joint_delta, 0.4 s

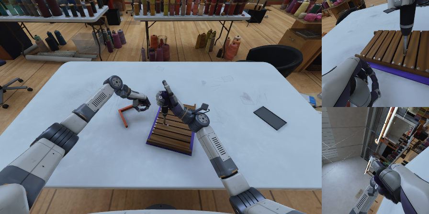R joints 13 11 -23 95 120 -38 -4, 517 34 248, -19 95 25, 97 14 19, 0, tips 67 95 78, 21 36 76, 5 35 74, -11 33 70, -29 45 71. L joints 50 22 -46 59 84 -73 -38, 605 96 55, -31 -17 -94, -49 87 0, 0, tips 18 -41 106, 20 -52 107, 7 -45 62, -10 -43 56, -22 -42 51. Torso joints 700. Base. Head 0 49. Camera 127 0 648, 65 0 -76, 0 -100 0

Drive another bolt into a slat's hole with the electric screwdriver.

R506512484538480534543500t497501502i500500495m500502493r500503493l500500499 L500501500501500500501500t501495497i500505498m500500500r500500500l500500500 B500500500 E501500
